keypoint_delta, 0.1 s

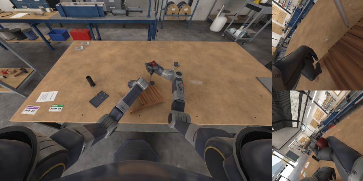R 56 436 500, -97 -3 -23, -23 -8 97, 0, tips 35 66 102, 20 38 68, 6 37 68, -10 32 64, -22 31 61. L -22 640 453, -17 98 -5, 30 0 -95, 1, tips 18 -35 106, 19 -59 108, 7 -43 74, -10 -40 66, -22 -39 59. Base. Head 0 55. Camera 698, 0 82 57, 100 0 0

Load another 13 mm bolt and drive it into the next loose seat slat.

R500505500499503499499503499t499504498i501508488m500506489r499509491l499511487 L499505500503501496500501504t500500500i500500500m500500500r500500500l500500500
